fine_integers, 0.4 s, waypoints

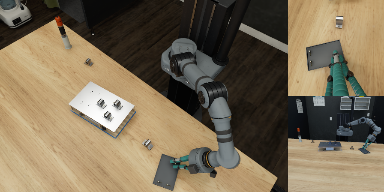R 513 317 23, 22 -54 -81, -64 -70 30, 17. Base. Camera 866 438 1080, -42 -38 -83, -67 74 0
51326,31673,2282,24755,-8396,5516,1736,0,0,0

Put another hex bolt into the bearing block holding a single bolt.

51320,31723,2097,24755,-8396,5516,1024,0,-21,0
